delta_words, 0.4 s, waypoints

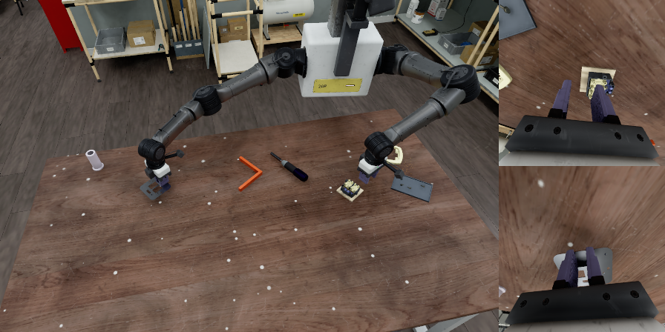R -376 1003 813, -1 100 1, 71 2 -70, 17. L 437 965 787, 4 100 3, -80 6 -59, 35. Base. Camera 1824, -2 75 66, 100 2 0

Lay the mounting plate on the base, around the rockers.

R right 162 up 20 tipaway 0 close 17 L right 104 up 30 away 39 tipnear 1 cw 15 tipleft 1 B500500500
